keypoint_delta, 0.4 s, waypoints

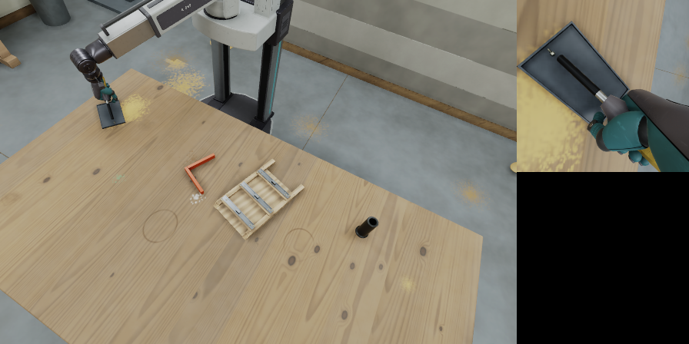R -574 915 962, 51 72 47, -72 66 -22, 0, tips 36 64 103, 19 31 74, 6 29 74, -8 26 68, -20 28 67. Base. Camera 943, 6 84 54, 100 -7 0

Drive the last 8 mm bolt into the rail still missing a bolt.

R507502501505501495504501496t498503499i501499493m500500499r499501491l503501485 B500500500
